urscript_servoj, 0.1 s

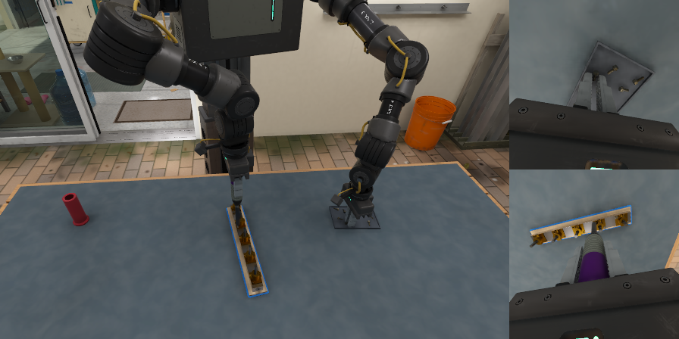R joints 90 15 -124 114 -58 -13 103, 410 -135 196, 0 0 -100, -99 13 0, 31. L joints 68 16 -126 67 -44 -5 -132, 505 213 17, 0 0 -100, -99 14 0, 9. Torso joints 899. Camera 1005 -327 777, -71 29 -64, 37 93 1
servoj([1.5704, 0.2566, -2.1680, 1.9819, -1.0073, -0.2288, 1.7897]) # right
rq_move(182) # right
servoj([1.1921, 0.2782, -2.1971, 1.1738, -0.7720, -0.0833, -2.2990]) # left
rq_move(234) # left
set_torso([0.899])

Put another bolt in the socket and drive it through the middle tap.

servoj([1.5704, 0.2644, -2.1692, 1.9859, -1.0062, -0.2288, 1.7846]) # right
rq_move(254) # right
servoj([1.1868, 0.2766, -2.1987, 1.1673, -0.7675, -0.0841, -2.3014]) # left
rq_move(233) # left
